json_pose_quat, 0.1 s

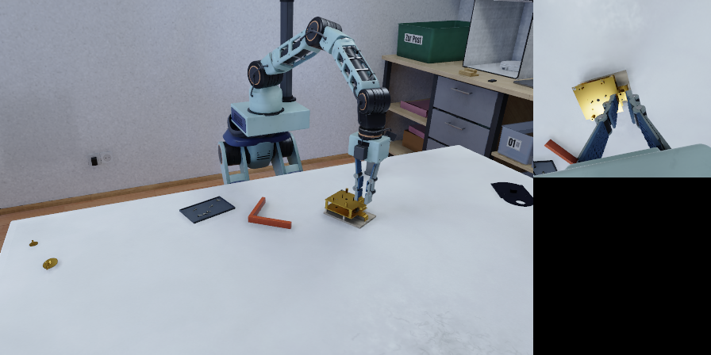R 661 64 87, -1 0 -100, 90 44 -1, 20. Base. Camera 1581 -581 663, -85 32 -43, 36 93 -1
{"arm": {"position": [0.661, 0.064, 0.087], "rotation": [0.003, -0.531, -0.847, 0.003], "gripper": 0.020}, "base": [0.000, 0.000, 0.000]}

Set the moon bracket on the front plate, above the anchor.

{"arm": {"position": [0.661, 0.064, 0.081], "gripper": 0.009}}
